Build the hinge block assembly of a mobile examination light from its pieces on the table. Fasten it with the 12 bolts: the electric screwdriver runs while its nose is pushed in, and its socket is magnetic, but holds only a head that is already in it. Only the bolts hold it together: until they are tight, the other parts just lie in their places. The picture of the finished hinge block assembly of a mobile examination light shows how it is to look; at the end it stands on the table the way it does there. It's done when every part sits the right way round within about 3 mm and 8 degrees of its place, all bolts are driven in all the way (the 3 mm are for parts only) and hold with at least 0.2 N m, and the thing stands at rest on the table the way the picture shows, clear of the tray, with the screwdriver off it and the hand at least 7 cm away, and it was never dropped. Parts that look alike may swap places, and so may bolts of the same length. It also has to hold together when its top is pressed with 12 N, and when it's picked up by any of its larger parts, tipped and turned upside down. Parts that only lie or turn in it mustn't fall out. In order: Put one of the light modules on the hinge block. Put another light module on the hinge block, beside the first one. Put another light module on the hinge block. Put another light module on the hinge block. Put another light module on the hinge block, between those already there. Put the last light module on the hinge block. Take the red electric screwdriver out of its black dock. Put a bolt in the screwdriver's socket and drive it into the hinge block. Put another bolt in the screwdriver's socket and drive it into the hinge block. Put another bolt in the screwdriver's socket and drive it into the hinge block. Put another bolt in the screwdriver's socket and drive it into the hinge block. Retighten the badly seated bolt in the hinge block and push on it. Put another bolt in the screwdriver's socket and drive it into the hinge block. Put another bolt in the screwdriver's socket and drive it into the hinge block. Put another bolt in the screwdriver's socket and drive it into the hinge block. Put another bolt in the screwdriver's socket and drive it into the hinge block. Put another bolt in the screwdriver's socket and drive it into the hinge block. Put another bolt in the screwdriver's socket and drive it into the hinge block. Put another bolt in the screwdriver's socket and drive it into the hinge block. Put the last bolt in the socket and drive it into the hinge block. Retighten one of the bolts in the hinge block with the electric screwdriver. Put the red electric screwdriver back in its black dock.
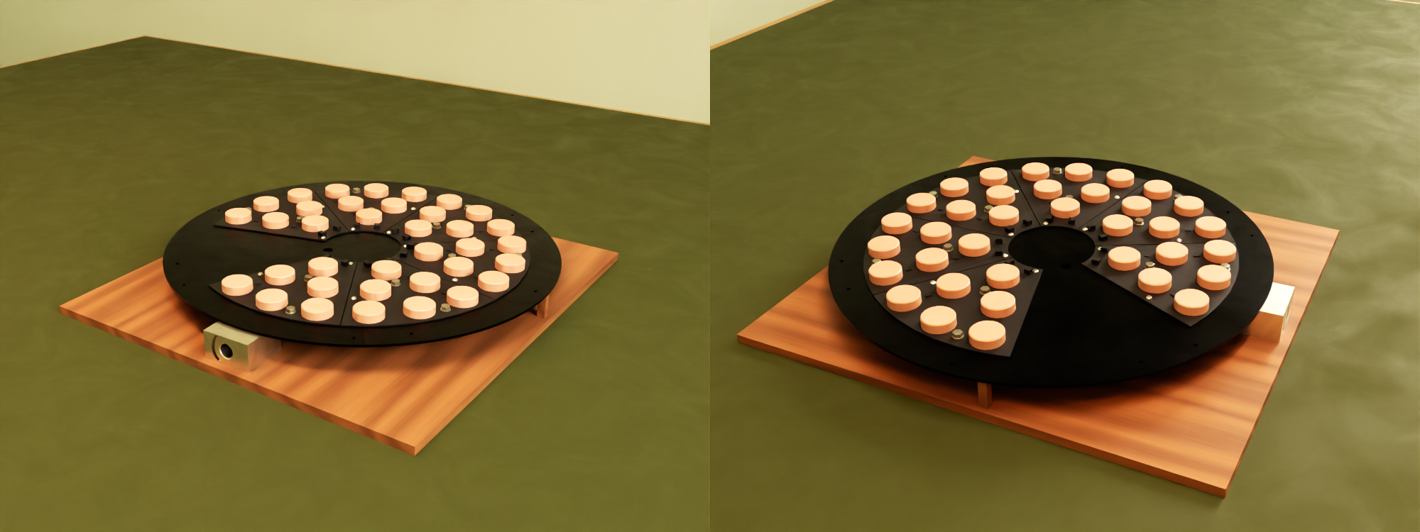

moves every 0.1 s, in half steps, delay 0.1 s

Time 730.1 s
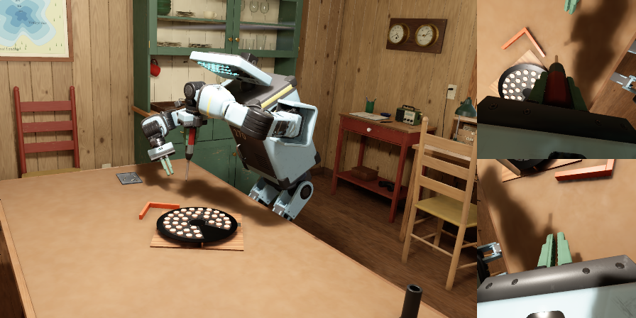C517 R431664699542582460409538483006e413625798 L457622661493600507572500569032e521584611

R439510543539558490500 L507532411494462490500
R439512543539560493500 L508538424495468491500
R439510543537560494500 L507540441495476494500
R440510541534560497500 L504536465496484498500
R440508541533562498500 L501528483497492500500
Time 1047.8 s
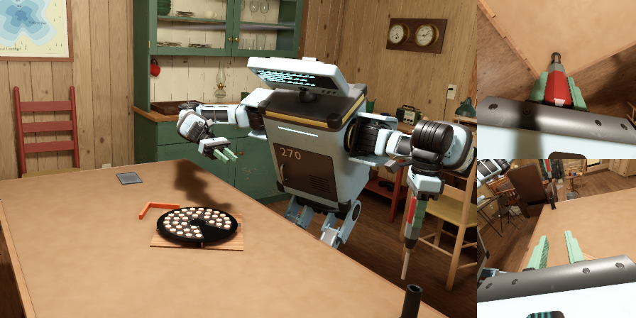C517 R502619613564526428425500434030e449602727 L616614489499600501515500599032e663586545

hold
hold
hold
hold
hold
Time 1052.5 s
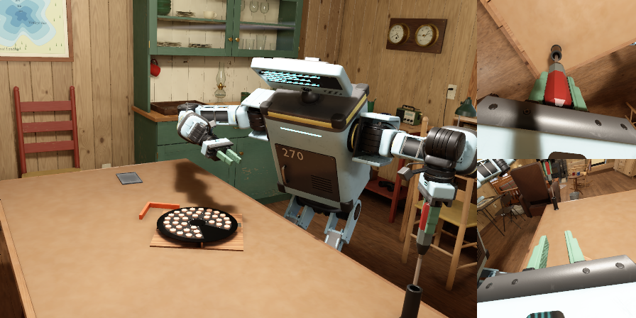C517 R502619612565526428426500433030e449602727 L619620490499600500514500599032e665588546

L500532500
L498536501
L500544500
L500554500
L498558501
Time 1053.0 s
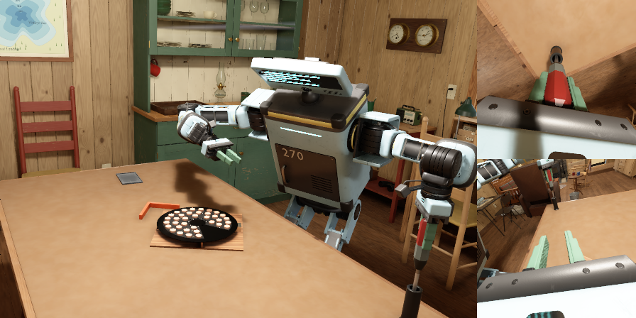C517 R502619612565526428426500433030e449602727 L618632489499600500514500599032e667592547

L498554501
L500542500
L500530500
L500520500
L501512502
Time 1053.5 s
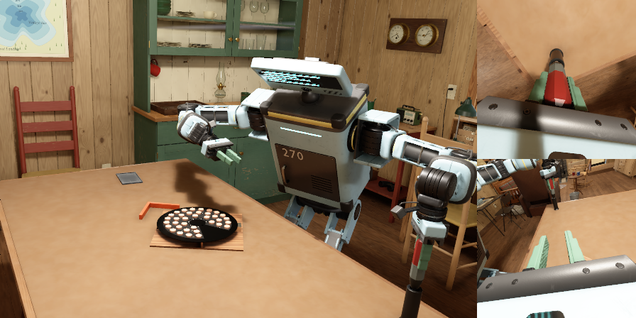C517 R502619612565526428426500433030e449602727 L618644489499600500514500599032e668595548

L501508502
L500506500
hold
hold
hold
hold
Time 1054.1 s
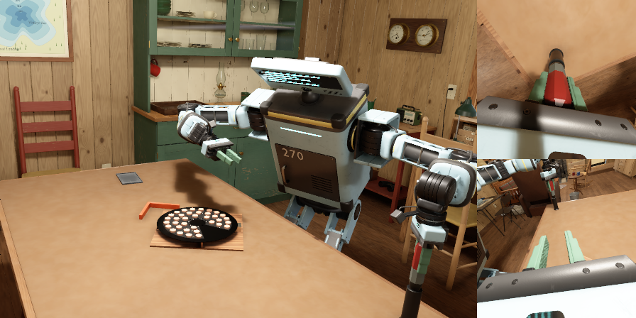C517 R502619612565526428426500433030e449602727 L619646489500600501514499599032e668595548

L498498501500500500524
L498500501
L500502500
hold
hold
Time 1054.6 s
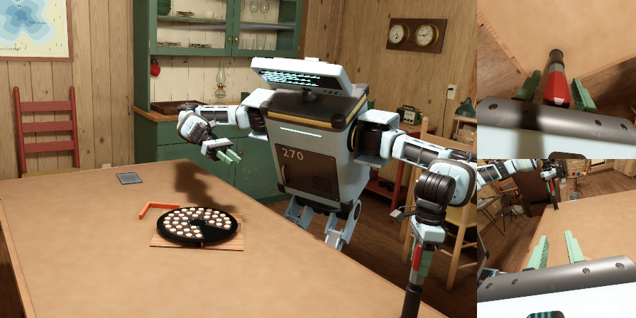C517 R502619612565526428426500433030e449602727 L618646489500600501514499599056e668595547

L501494502
L501484502
L500466500
L500446500
L500432500
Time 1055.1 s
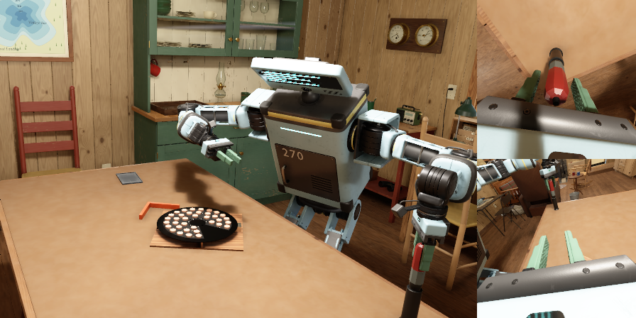C517 R502619612565526428426500433030e449602727 L619638490499600501514500599056e668594547

L500426500
L499426498e490474495
L500432500
L500444500
L500462500
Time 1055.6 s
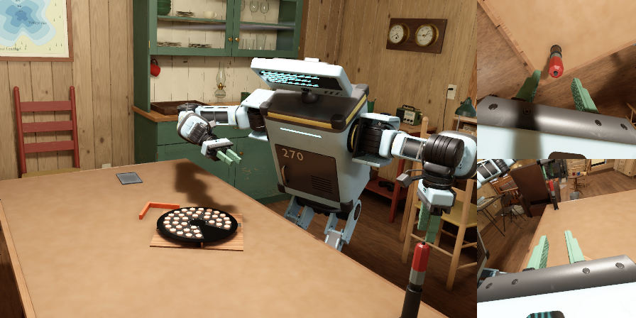C517 R502619612565526428426500433030e449603727 L619619490499600501514500599056e665588546

L500482500
L500494500
hold
hold
hold
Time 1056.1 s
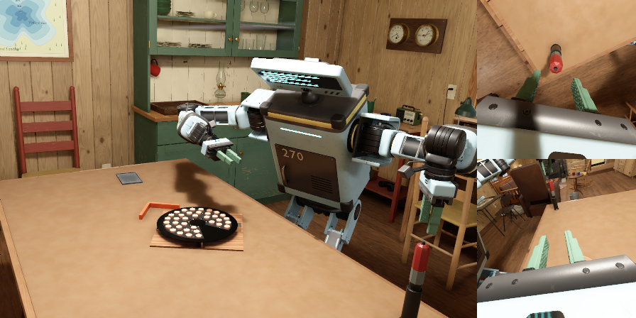C517 R502619612565526428426500433030e449602727 L619617490499600501514499599056e664587546

hold
hold
hold
hold
hold
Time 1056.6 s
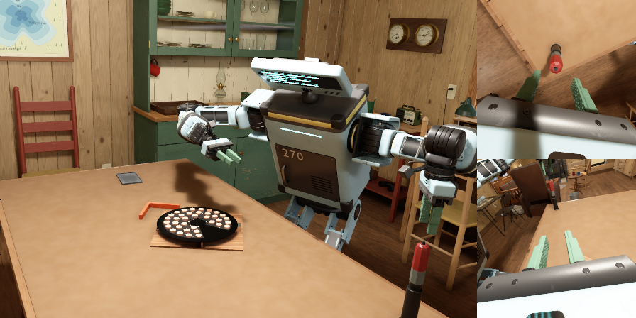C517 R502619612565526428426500433030e449602727 L619617490499600501514499599056e664587546

done
